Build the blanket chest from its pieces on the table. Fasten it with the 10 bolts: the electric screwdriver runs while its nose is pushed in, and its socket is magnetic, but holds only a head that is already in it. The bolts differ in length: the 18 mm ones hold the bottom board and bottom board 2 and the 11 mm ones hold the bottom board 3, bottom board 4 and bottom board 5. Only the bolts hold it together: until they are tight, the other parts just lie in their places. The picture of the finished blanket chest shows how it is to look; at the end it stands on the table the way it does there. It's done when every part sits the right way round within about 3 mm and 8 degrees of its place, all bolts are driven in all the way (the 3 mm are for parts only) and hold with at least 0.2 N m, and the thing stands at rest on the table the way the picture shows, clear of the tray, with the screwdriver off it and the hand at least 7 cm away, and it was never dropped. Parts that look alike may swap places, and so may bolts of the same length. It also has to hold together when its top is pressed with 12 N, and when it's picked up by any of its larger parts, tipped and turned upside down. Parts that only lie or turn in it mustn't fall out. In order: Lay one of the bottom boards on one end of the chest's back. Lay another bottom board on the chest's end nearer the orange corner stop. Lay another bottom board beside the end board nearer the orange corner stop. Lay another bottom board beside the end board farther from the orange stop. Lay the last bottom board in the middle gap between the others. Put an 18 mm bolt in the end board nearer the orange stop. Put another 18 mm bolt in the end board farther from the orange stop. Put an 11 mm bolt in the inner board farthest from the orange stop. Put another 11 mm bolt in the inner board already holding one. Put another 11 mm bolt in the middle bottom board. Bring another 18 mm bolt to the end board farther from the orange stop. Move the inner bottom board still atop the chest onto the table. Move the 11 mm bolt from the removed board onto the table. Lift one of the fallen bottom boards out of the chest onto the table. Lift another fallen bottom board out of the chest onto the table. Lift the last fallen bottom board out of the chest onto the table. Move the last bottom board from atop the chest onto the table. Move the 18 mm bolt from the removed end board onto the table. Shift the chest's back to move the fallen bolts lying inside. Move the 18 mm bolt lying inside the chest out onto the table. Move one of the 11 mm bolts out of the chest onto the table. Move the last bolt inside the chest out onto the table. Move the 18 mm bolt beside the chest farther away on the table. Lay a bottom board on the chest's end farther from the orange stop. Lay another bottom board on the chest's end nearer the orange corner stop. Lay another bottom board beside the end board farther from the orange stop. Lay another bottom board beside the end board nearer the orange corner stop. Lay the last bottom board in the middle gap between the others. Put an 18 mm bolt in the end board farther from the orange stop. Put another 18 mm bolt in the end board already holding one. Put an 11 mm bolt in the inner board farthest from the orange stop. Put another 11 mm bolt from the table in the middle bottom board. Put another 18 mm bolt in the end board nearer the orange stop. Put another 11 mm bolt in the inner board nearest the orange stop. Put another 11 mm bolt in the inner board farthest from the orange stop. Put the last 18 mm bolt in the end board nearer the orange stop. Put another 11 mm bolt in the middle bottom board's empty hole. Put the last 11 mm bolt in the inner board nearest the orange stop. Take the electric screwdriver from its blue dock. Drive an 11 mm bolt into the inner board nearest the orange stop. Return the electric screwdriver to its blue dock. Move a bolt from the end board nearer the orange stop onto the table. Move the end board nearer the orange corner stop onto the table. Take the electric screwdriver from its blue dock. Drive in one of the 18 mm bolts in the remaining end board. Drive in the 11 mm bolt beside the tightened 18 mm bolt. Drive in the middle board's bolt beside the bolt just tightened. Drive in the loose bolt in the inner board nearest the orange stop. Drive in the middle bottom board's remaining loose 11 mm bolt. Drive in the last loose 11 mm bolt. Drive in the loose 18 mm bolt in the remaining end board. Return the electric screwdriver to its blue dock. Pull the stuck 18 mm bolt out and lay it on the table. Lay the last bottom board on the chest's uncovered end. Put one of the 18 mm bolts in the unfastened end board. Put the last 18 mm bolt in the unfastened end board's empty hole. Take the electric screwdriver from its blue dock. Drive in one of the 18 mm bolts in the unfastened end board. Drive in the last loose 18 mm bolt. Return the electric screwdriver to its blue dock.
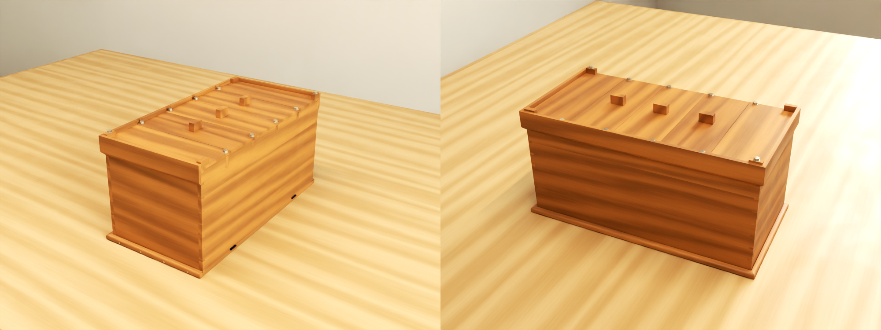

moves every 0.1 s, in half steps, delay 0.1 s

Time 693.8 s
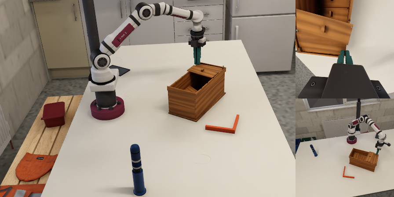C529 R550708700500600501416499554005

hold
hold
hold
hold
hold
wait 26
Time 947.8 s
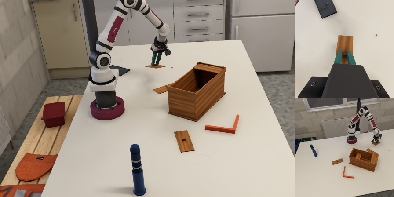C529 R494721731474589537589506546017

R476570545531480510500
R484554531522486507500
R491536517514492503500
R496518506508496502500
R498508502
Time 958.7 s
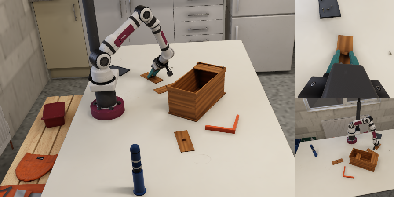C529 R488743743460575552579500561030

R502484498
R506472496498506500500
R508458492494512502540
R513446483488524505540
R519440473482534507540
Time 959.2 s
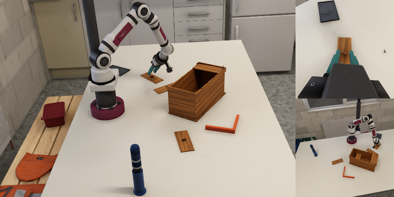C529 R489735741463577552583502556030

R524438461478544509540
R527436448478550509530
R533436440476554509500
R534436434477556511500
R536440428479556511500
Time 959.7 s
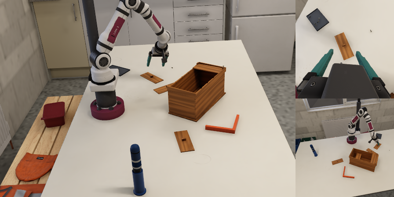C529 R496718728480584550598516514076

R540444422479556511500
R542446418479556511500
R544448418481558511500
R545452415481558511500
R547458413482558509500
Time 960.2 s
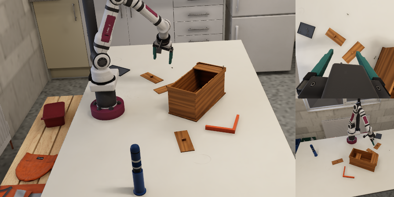C529 R506704708495590542589523461076

R547464411482558509500
R547468411482558509500
R547472409482558509500
R547476409484560507500
R545478409484560507500
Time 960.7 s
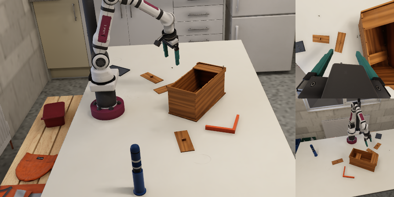C529 R518694685506595529555521419076

R543482412484560507500
R540488418484560505500
R536496424486560505500
R534502428486560503500
R532508432486560503500
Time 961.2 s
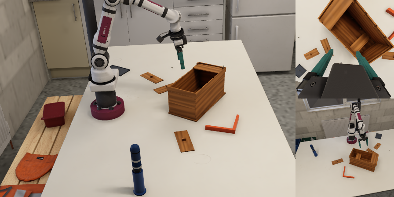C529 R528691664512598513504513401076

R531514436486560503500
R527520442488560503500
R523530451488554501500
R518542461488548501500
R512552471492534498500
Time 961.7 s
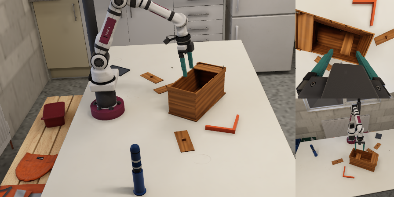C529 R535698649511599496451502413076

R507562482494522498500
R503570490496512500500
R500572496498504500500
R498572498
R498570500
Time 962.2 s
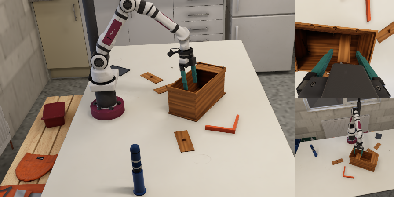C529 R535713646511599492442500418076

R500562500
R500552498
R502538498
R502526498
hold
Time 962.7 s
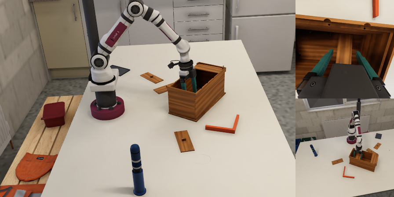C529 R535727646511599492442500418076

R500504500
hold
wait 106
R500500500500500500494
R500502500
R500508500
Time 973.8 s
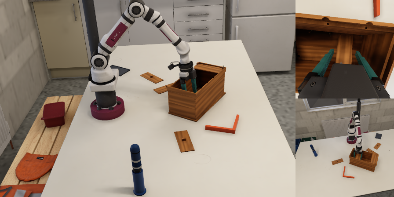C529 R536728646511599492442500418070

R498514498
R498520498502502500500
R498524498
R498524500
R498518500
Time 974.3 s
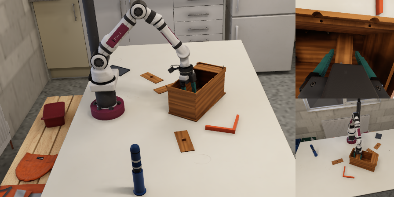C529 R535733646511599493442500419070

R500512502
R502508500
R502504500
hold
R500500500500500498478
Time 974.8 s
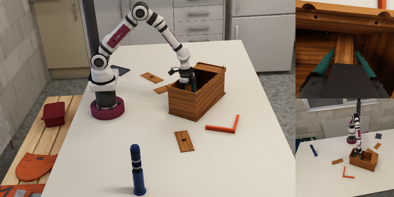C529 R535735646511599492442500419070

hold
R500500500500500500500
hold
hold
hold
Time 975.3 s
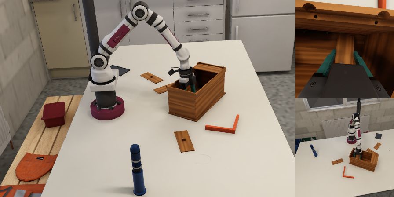C529 R535735646512599492442501419059

hold
hold
hold
hold
hold
hold
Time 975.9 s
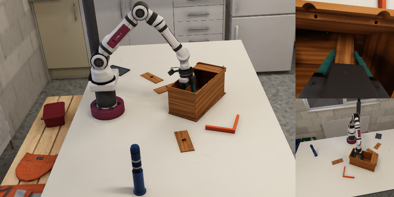C529 R535735646512599492442501419059

hold
hold
R500498500502500502500
R500496500504500504500
R502496500504500506500
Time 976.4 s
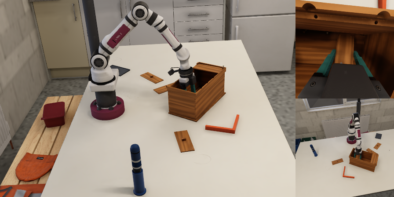C529 R535735646511599493442501419059

R502494498504500508500
R502492498504500508500
R502492498504500508500
R502494500506500508500
R502494500506500508500
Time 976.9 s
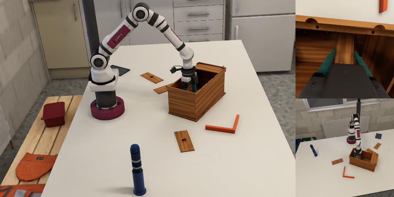C529 R536734646505600497442500419059

R502494502506500508500
R500494500504500508500
R500492500504500508500
R502494500504500506500
R502496500504500506500
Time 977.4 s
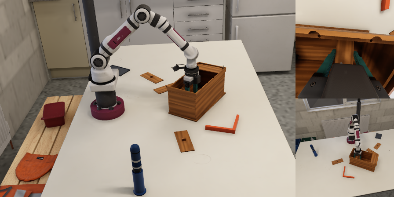C529 R536732646498600502441500419059

R502498498504500504500
R500498498
hold
hold
hold
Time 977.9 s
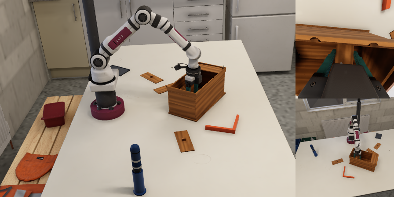C529 R536731645495600505441501419059

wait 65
R498496500
R498490502
R496484502
R494478504
R494470504
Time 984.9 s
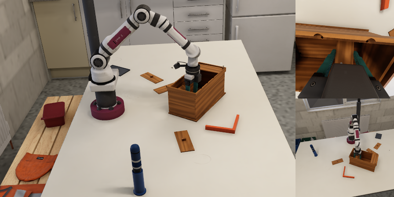C529 R536729646495600505441501419059

R494460504
R496452502
R498446500
R500440500
R500438498
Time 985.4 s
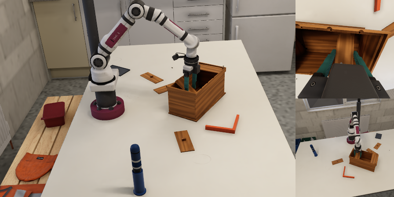C529 R535717646495600505441501419059

R500436498
R498432498
R498426498500502500500
R496426494498506500500
R491430484494512498500
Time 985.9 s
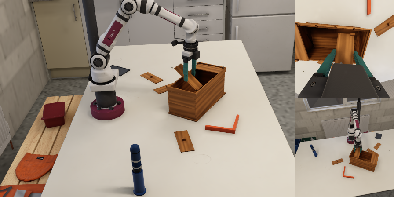C529 R534698646496600505441501420059

R482444469490520495500
R469466450483532491500
R456492434479540491500
R448514425477542491500
R446532423477540491500
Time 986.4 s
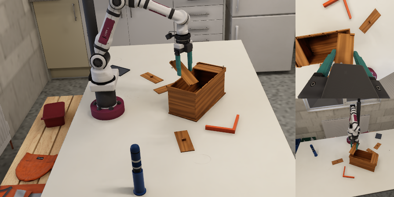C529 R527689634503600493422497437059

R444552423480538493500
R444564423480534495500
R444570423480532495500
R446572425482530495500
R448574431482530495500
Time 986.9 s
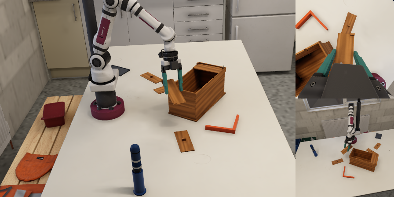C529 R513704614504597475406495465059

R450572435482530495500
R453570438482528495500
R455566440482526495500
R457564444484526495500
R459562446484526497500
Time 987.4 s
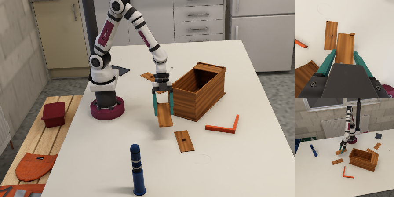C529 R501722598500592460400496491059

R457560446482528497500
R459554448480528497500
R464546458482528495500
R472536469484524497500
R483526481490516499500
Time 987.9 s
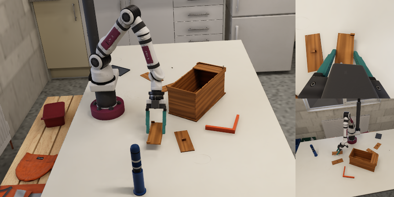C529 R491736585491585448401500516059

R491516490494508500500
R496508496
hold
hold
hold
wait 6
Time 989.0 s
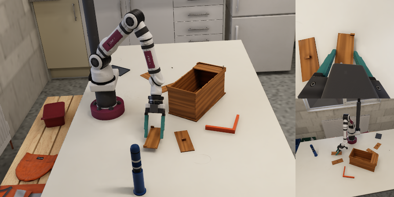C529 R489739583488583445402500521059

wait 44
R500504500
R498510500502500498500
R498514502504500498500
R500514502
R500514500502500500500
R500512500502500500500
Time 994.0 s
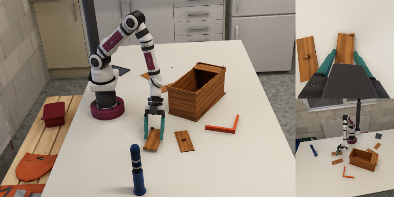C529 R489742583489584447402501522059

R500510500
R500508500
R498506500
R498502500500500500509
R498502500
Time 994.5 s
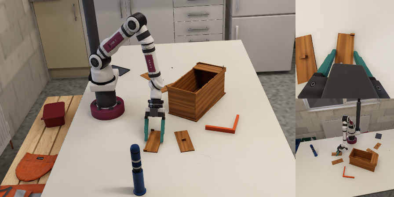C529 R489744583489584447402501522059

R498502500500500500515
R498502500500500500513
hold
hold
hold
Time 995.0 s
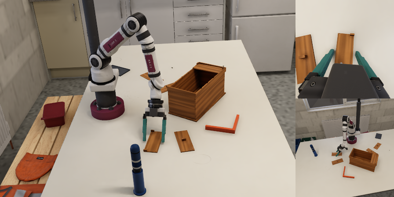C529 R489744583489584447402500522072

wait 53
R500498500
R500490500
R500472504502500498500
R503454510502500496460
R509438520504502494460
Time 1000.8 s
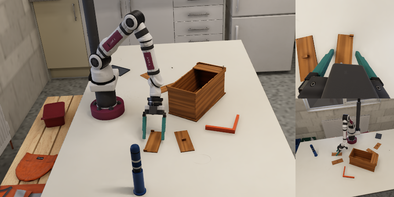C529 R489740584490585448402501522072

R518428529505502490460
R526424543507502488462
R533422552509504485500
R540424564511504485500
R546428572513504485500
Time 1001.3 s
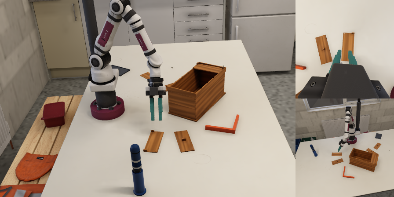C529 R495721594498588453404511524022

R551434581513504485500
R551440587513504487500
R551446593515504489500
R551452595516504491500
R551460597516504491500
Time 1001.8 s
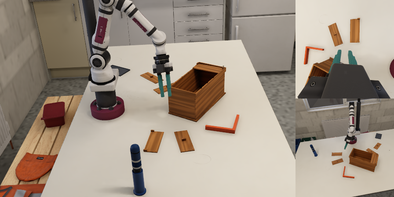C529 R507704616507592462406519529022

R551466597516506491500
R550470601518506493500
R552474605518506495500
R554480605516504497500
R556488605516504497500
